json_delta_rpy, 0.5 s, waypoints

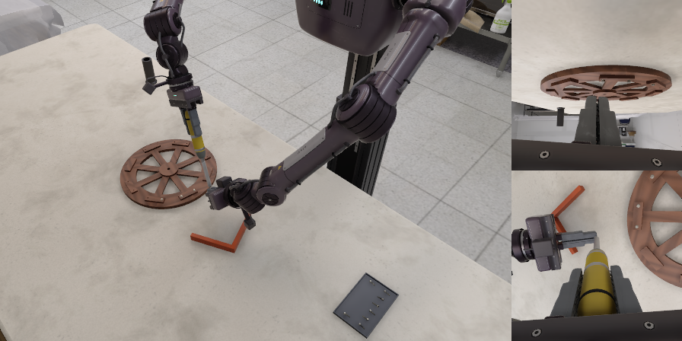R 435 -204 994, 12 42 -90, -7 -90 -43, 29. L 460 -115 835, -5 -82 -57, 99 -12 8, 1. Base. Camera 950 569 1739, -50 -51 -70, -71 70 -1

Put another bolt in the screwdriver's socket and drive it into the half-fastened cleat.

{"right": {"position": {"x": -1.1, "y": 0.5, "z": 1.7}, "rotation": {"roll": -9.9, "pitch": -13.8, "yaw": 35.3}, "grip": 0.00}, "left": {"position": {"x": -0.6, "y": -1.2, "z": 1.9}, "rotation": {"roll": -0.5, "pitch": 0.0, "yaw": -0.1}, "grip": 0.00}, "base": {"forward": 0.0, "left": 0.1, "turn_left": 0.0}}
